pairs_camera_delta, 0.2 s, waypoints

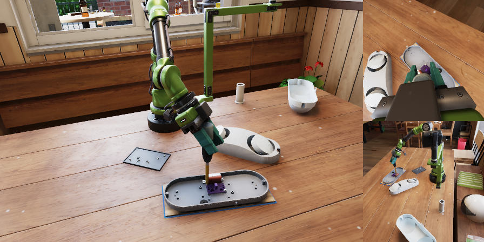R 89 64 663, 58 81 13, -46 45 -76, 35. Camera 556, -5 -87 -49

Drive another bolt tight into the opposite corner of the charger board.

position x=+0 y=+1 z=+0 grip=-35
